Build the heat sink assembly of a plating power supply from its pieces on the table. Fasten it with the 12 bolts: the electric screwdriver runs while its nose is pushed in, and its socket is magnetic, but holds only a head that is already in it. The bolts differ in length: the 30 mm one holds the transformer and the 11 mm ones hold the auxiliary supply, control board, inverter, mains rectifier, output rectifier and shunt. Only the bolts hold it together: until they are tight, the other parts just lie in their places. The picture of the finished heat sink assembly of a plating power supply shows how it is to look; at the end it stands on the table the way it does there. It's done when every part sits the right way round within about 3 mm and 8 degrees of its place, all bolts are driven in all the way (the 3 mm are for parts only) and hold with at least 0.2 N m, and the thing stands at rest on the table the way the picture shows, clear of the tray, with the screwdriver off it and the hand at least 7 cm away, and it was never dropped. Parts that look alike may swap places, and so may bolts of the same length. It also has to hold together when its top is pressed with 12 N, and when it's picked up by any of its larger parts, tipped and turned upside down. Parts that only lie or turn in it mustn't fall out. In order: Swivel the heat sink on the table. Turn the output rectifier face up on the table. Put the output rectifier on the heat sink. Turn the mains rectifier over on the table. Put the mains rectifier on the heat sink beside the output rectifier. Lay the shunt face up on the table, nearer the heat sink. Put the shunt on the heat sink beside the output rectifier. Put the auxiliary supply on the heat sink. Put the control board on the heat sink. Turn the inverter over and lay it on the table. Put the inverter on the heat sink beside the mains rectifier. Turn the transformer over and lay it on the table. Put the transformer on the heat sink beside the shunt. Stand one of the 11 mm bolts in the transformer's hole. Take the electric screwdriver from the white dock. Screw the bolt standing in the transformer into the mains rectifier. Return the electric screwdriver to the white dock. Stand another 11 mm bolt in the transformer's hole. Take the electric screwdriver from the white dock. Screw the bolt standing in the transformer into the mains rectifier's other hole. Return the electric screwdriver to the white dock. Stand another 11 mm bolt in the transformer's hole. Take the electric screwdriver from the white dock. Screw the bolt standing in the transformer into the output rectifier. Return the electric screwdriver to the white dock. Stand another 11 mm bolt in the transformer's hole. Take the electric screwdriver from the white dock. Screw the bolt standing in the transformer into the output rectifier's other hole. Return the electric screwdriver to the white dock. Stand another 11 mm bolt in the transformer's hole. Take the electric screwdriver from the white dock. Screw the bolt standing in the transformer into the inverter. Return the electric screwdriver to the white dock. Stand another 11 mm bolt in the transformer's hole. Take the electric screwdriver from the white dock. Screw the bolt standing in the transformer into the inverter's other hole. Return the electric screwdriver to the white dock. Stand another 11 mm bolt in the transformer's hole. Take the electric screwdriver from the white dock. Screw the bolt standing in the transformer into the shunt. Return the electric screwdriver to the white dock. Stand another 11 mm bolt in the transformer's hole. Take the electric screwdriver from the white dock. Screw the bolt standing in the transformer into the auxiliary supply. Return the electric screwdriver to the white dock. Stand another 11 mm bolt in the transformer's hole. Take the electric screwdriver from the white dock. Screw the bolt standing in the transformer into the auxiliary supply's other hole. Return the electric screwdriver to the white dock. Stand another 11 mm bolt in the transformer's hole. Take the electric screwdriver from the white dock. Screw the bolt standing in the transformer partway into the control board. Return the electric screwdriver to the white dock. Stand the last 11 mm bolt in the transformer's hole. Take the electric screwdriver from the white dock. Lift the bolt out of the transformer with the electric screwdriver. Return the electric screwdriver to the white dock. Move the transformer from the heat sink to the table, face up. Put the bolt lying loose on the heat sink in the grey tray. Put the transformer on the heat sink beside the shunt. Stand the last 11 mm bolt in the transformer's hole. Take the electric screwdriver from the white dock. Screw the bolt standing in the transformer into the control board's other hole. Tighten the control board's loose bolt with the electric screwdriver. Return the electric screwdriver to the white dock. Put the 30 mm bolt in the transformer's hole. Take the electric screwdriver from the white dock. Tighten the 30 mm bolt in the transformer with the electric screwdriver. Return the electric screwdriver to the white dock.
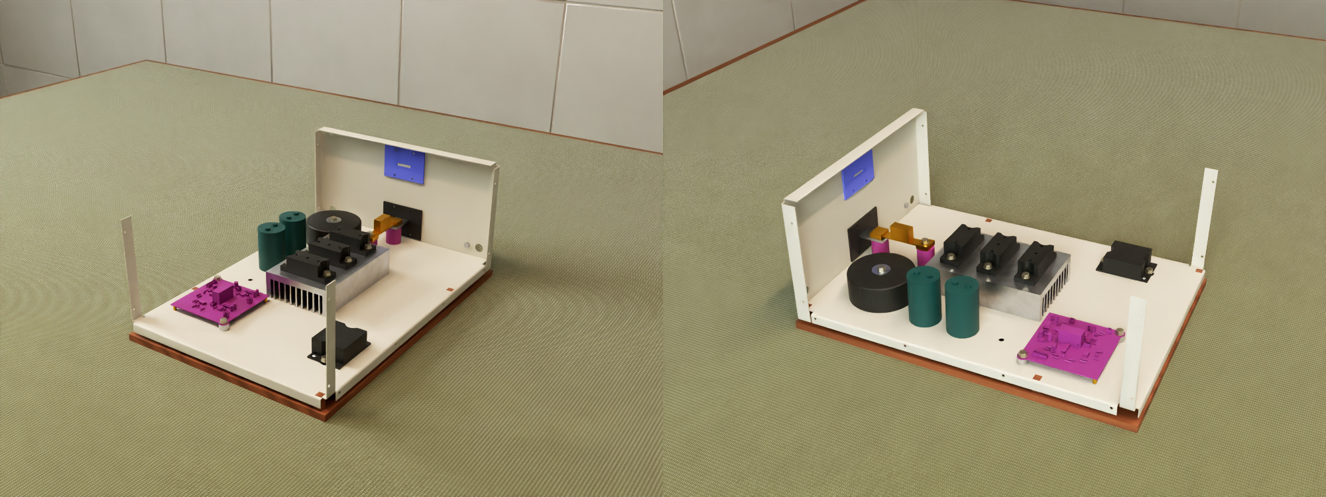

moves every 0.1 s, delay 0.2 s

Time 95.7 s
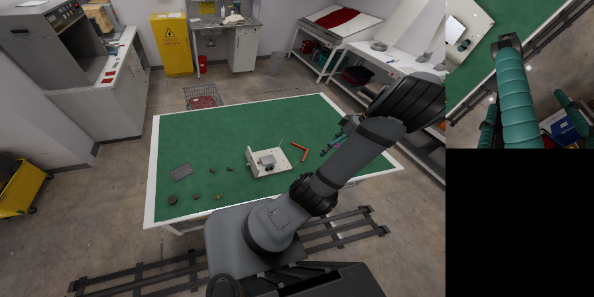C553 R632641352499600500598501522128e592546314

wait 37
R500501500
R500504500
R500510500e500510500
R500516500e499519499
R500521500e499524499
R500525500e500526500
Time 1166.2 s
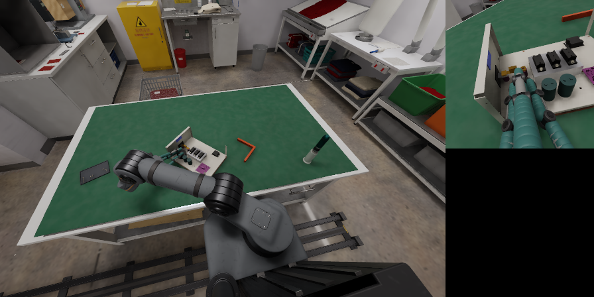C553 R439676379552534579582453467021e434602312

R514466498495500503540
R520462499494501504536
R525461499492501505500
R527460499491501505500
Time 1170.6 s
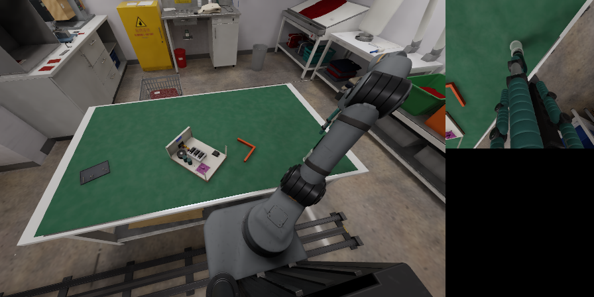C553 R629629374499600500600501496062e592551331

hold
hold
hold
hold
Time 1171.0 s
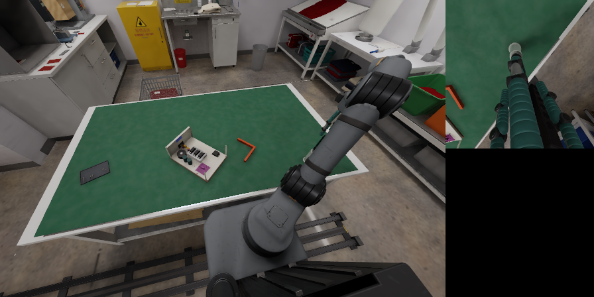C553 R631631374500600500600500496062e592551331

R500500500500500500494
R500503500
R500507501
R499514500
R499522500
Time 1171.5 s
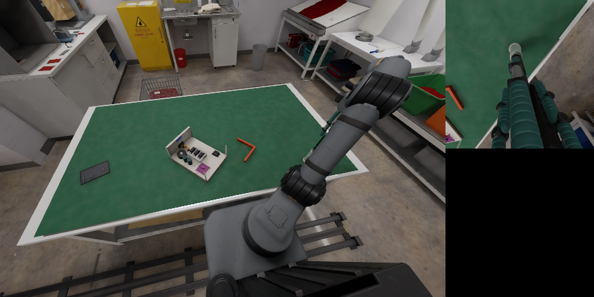C553 R631632375500600500600500496056e592551331

R499529500
R500535500
R500536500
R500533500
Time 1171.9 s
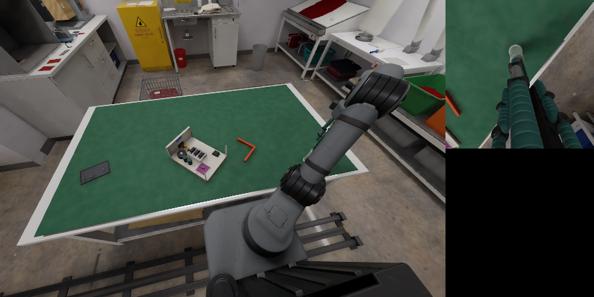C553 R631643375499600500600501496056e593552332

R500527500
R500520500
R500512501
R500507500500500499460
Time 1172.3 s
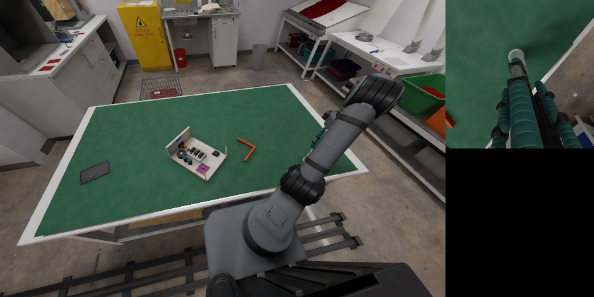C553 R631656374500600500600500495056e595556335

R500503500500500499460
R500502500500500500460
R500501500500500500460
R501500500500500500460
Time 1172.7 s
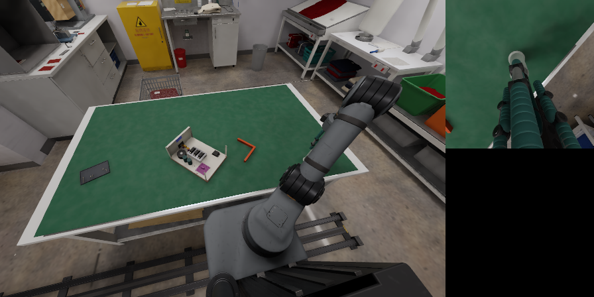C553 R631659375500600500600500495050e596557336

hold
hold
hold
hold
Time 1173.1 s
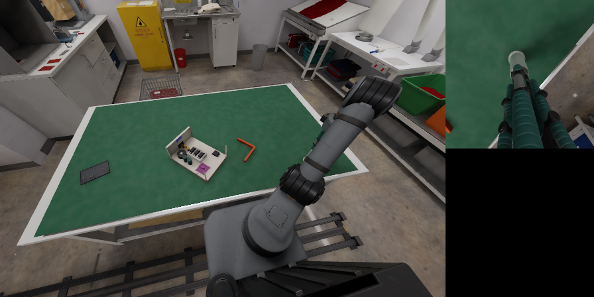C553 R631660375500600500600500495031e596557337

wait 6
R500499500
R500497500
R500494500
R500488500
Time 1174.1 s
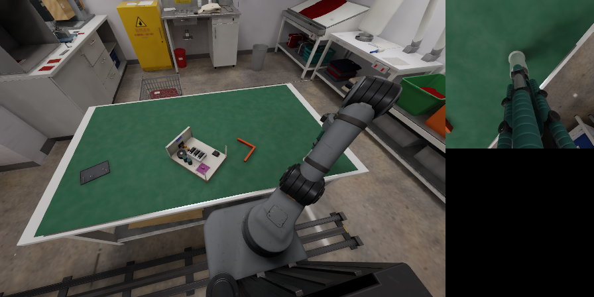C553 R631659375500600500600500495031e596557336

R500482500
R499475500
R499469500
R500466500
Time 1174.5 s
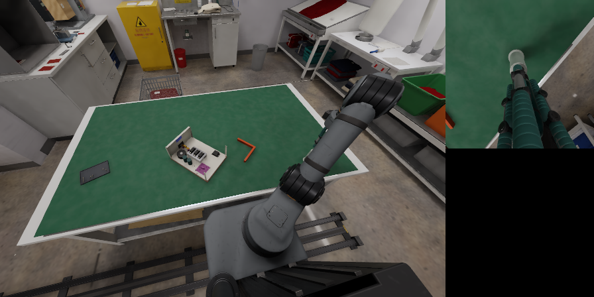C553 R631655375500600500600500495031e595555335

R500466500
R500470499
R500476499
R500483500
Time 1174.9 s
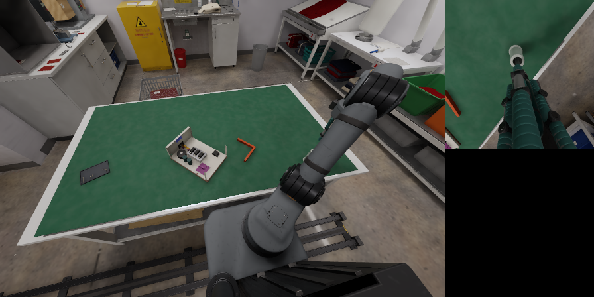C553 R631639375500600500600500496031e592552332

R500489500
R500495500
hold
hold
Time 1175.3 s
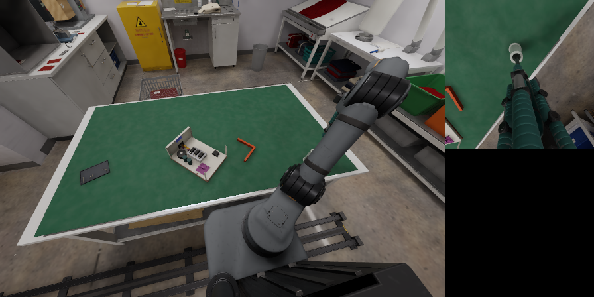C553 R631633374500600500600500496031e591551331

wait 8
R496498500
R491497500
R480495501
R468492501
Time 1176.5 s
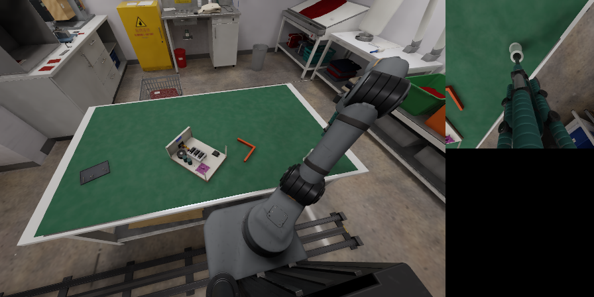C553 R629632375500600500600500495031e591551331

R459490501
R453490501
R451492501e473489489
R450495501
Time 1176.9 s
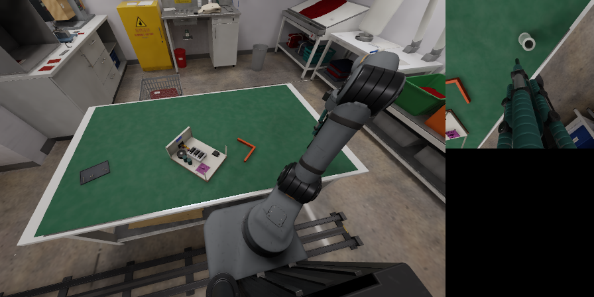C553 R615629375501600500600499495031e582546328

R449497501
R448498502
R449499502
R450500502
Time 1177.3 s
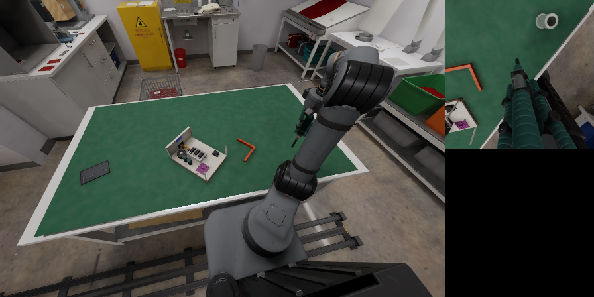C553 R593628375501600500600499495031e569542323

R449500502
R449499502500500500500
R449499501
R449499501
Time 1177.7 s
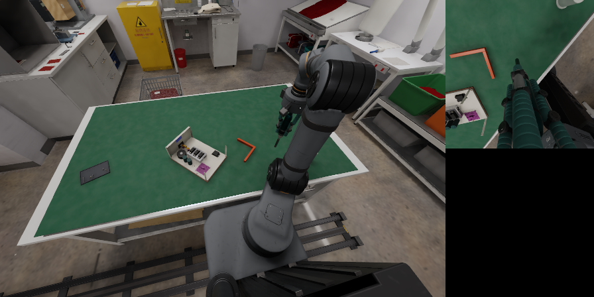C553 R570628376501600500600499495031e558540321

R449499502500500501500
R450500502
R450499502
R450499502
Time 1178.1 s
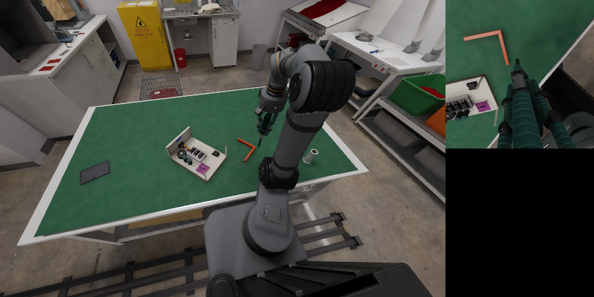C553 R548628377501600500600499495031e548540319

R450499502
R449499501
R449499501501500500500
R449499501
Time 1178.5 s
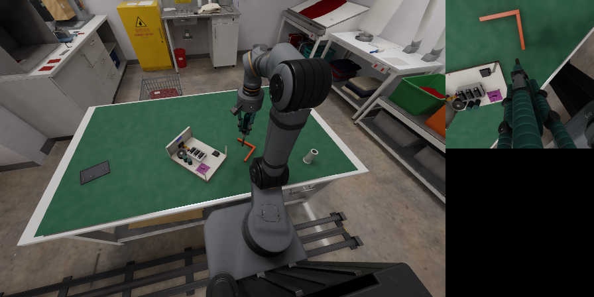C553 R526628377501600500600499495031e539540321

R450499502
R450499502
R450499502
R449499501
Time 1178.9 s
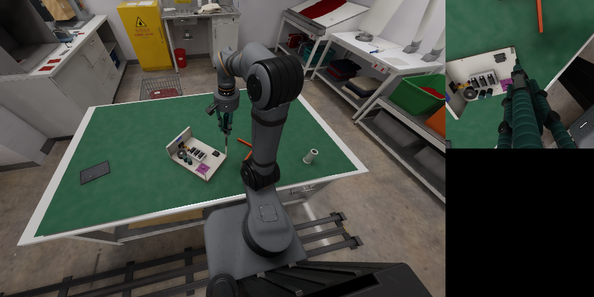C553 R504628378502600500600498495031e528540325

R449500501
R449500502
R450500502
R451502502
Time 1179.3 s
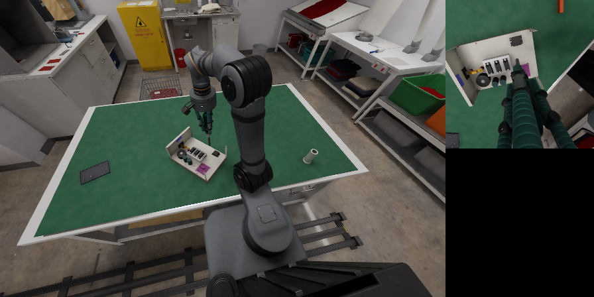C553 R481628379502600500600498495031e514543330

R453508502501500501500
R455515502
R457521502
R460525501
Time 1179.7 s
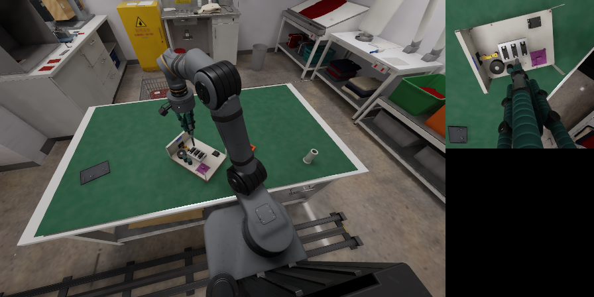C553 R460631379502600500600498495031e499548335

R465525501
R472522501
R482517502
R491510501
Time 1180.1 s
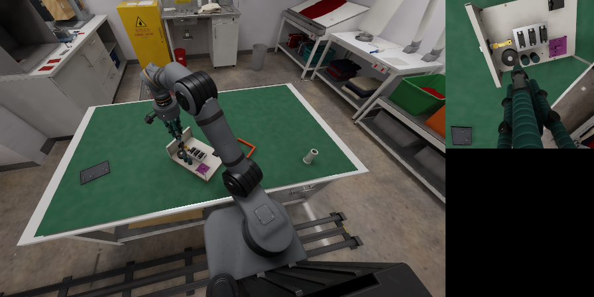C553 R443641379502600500600498495031e485555339

R497504501
R500501500
hold
hold
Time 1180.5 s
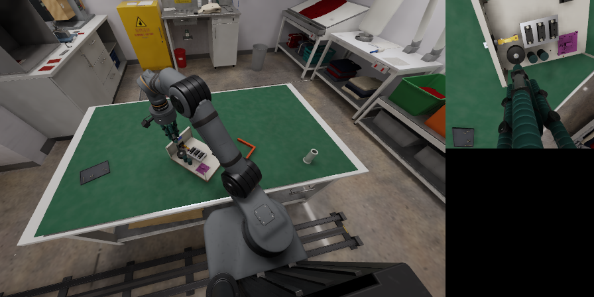C553 R439646380502600501600498495031e480559341

hold
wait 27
R501501500
R501502501
R501503501
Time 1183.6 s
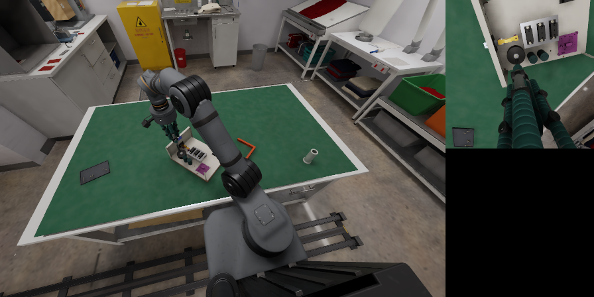C553 R439646380501600501600499495031e480559341

R501503501
R502504501
R502504502501500500500
R501503502
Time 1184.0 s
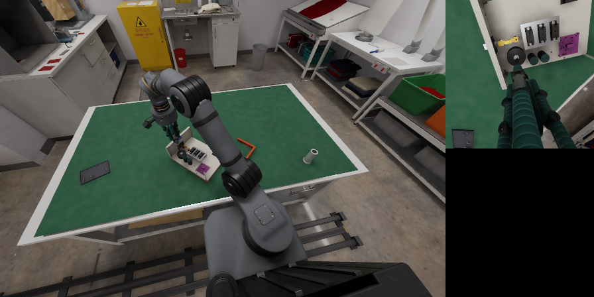C553 R440648380502600501600498495031e480559341

hold
R500500500
R500500500
R500501500
